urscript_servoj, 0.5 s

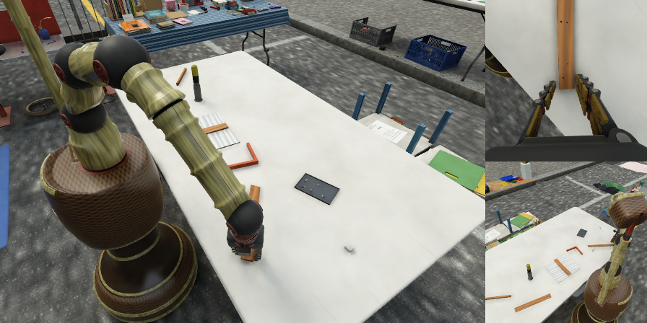R joints 69 32 31 72 16 54 47, 307 -562 42, 15 20 -97, 80 -60 0, 47. Torso joints 152. Base. Camera 72 -932 814, 38 63 -68, 85 -52 -1
servoj([1.2094, 0.5558, 0.5417, 1.2614, 0.2718, 0.9370, 0.8267])
rq_move(165)
set_torso([0.152])
set_base([0.000, 0.000, 0.0000])

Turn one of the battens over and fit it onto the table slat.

servoj([1.2106, 0.5353, 0.5317, 1.2688, 0.2666, 0.9620, 0.8338])
